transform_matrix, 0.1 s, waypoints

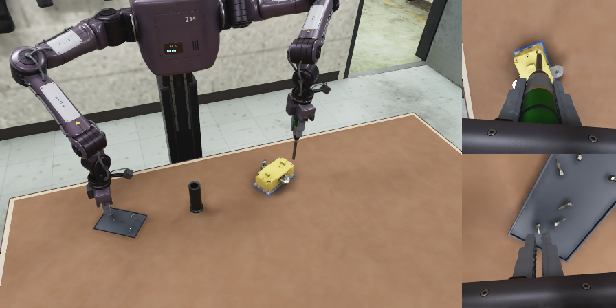R 450 -361 796, 0 -7 -100, 100 4 0, 7. L 462 304 971, 0 -3 -100, 100 0 0, 29. Base. Camera 1359 -214 1736, -72 23 -65, 31 95 -1
right matrix: -0.037 0.999 0.002 0.450 0.997 0.037 -0.070 -0.361 -0.070 -0.001 -0.998 0.796; gripper: 0.007
left matrix: -0.001 1.000 0.002 0.462 1.000 0.001 -0.030 0.304 -0.030 0.002 -1.000 0.971; gripper: 0.029
base: 0.000 0.000 0.000

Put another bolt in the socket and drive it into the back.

right matrix: -0.059 0.998 0.003 0.451 0.996 0.059 -0.070 -0.364 -0.070 -0.002 -0.998 0.782; gripper: 0.008
left matrix: -0.001 1.000 0.002 0.462 1.000 0.001 -0.031 0.304 -0.031 0.002 -1.000 0.972; gripper: 0.000
